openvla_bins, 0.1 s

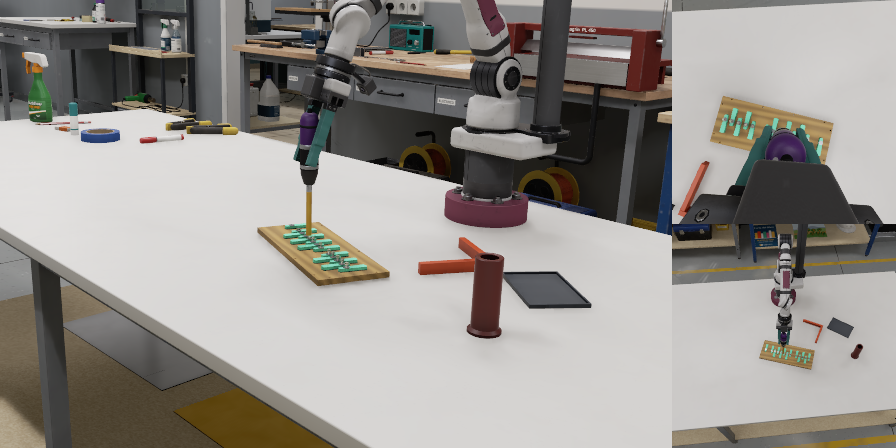R -51 -115 1423, -31 95 9, -53 -25 81, 32. Camera 1213, 2 -96 -27

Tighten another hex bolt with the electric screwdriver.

128 129 128 128 128 128 84
